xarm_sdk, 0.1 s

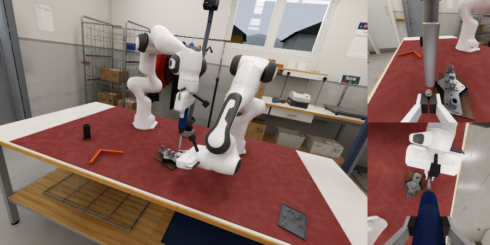R 508 94 330, 0 0 -100, 100 0 0, 34. L 512 105 125, -21 -96 -18, -98 21 0, 3. Camera 1262 304 576, -90 -25 -35, -31 94 13
right.set_servo_cartesian([508.3, 93.7, 329.6, -180.0, 0.1, 89.9])
right.set_gripper_position(363)
left.set_servo_cartesian([512.3, 105.1, 125.4, 179.9, -79.8, -102.2])
left.set_gripper_position(27)

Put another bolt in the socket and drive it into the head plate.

right.set_servo_cartesian([508.7, 94.2, 328.6, -180.0, 0.2, 89.9])
right.set_gripper_position(257)
left.set_servo_cartesian([512.1, 105.2, 125.5, 179.9, -79.8, -102.2])
left.set_gripper_position(0)
